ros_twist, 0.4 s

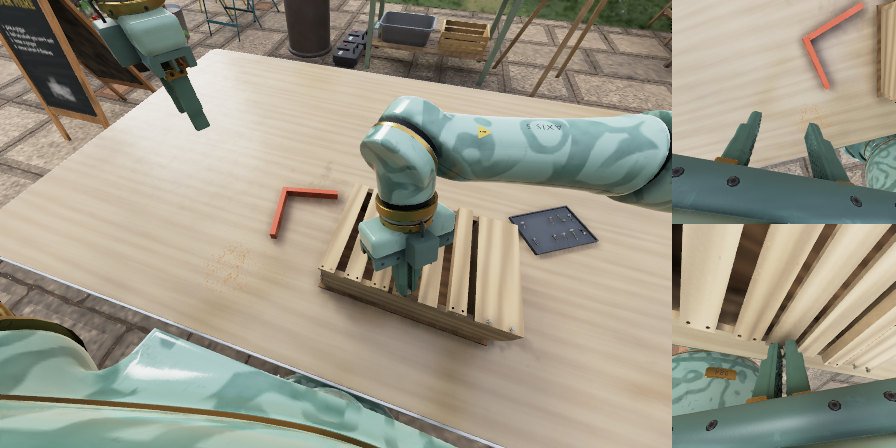R 349 -40 101, -30 -27 -91, 63 -78 3, 6. L 452 331 245, -1 0 -100, -50 -86 1, 49. Base. Head 18 57. Camera 197 22 457, 52 17 -84, 31 -95 0

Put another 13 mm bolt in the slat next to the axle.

right_twist: {linear: {x: 0.001, y: -0.003, z: -0.002}, angular: {x: 0.00, y: 0.00, z: 0.00}}
right_gripper: {position: 0.005}
left_twist: {linear: {x: 0.000, y: 0.000, z: 0.000}, angular: {x: 0.00, y: 0.00, z: 0.00}}
left_gripper: {position: 0.049}
cmd_vel: {linear: {x: 0.000, y: 0.000}, angular: {z: 0.000}}
head: {pan: 0.00, tilt: 0.00}
